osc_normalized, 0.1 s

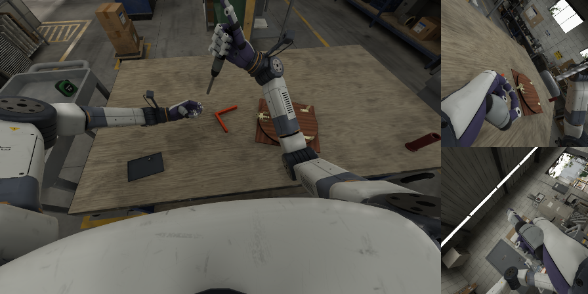R 529 -40 427, -53 76 38, 84 43 34, 0, tips 68 94 80, 22 36 65, 5 32 59, -12 29 55, -28 36 67. L 562 11 130, -45 -89 -5, -88 44 17, 0, tips 18 -40 106, 19 -52 108, 6 -44 66, -10 -42 59, -21 -41 53. Base. Camera 116 -9 605, 49 -6 -87, -13 -99 0

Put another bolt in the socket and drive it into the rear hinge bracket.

[0.000, 0.000, 0.000, 0.000, 0.000, 0.000, 1.00, 0.000, 0.000, 0.000, 0.000, 0.000, 0.000, 0.000, 0.000, 0.000, 0.000, 0.000, 0.000, 0.000, 0.000, 0.000, 0.000, 0.000, 0.000, 0.000, 0.000, 0.000, 1.00, 0.000, 0.000, 0.000, 0.000, 0.000, 0.000, 0.000, 0.000, 0.000, 0.000, 0.000, 0.000, 0.000, 0.000, 0.000, 0.000, 0.000, 0.000]
